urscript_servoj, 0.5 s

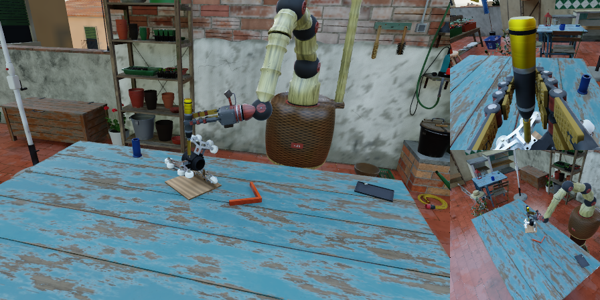R joints 16 33 28 93 -109 68 -25, 623 -418 301, 18 -96 -20, -98 -19 1, 30. Torso joints 283. Base. Camera 1643 -17 664, -89 -22 -41, -25 97 2
servoj([0.2755, 0.5740, 0.4890, 1.6261, -1.8975, 1.1814, -0.4414])
rq_move(197)
set_torso([0.283])
set_base([0.000, 0.000, 0.0000])

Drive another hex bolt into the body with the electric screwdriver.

servoj([0.2765, 0.5950, 0.4986, 1.6132, -1.9087, 1.1840, -0.4191])
rq_move(255)
